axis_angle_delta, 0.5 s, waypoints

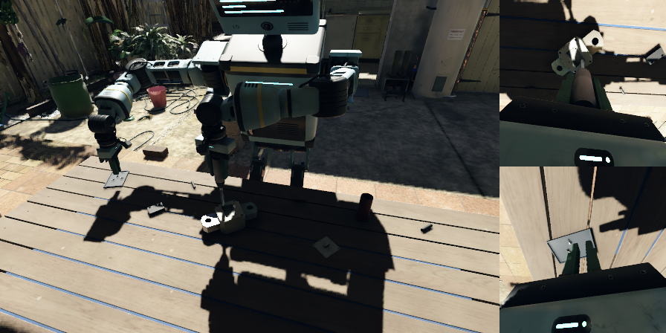R 377 -593 71, 1 -5 -100, 95 31 0, 13. L 473 -85 205, 0 0 -100, -17 -99 0, 33. Base. Camera 1108 221 690, -79 -26 -55, -28 96 -4

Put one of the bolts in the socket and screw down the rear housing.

right position: -1.0 -6.2 -3.1; rotation: -0.94 -0.30 0.16 9.0
left position: 0.0 0.0 0.1; rotation: -0.42 -0.29 0.86 0.3; gripper: 2.3
base: 0.0 0.0 0.0
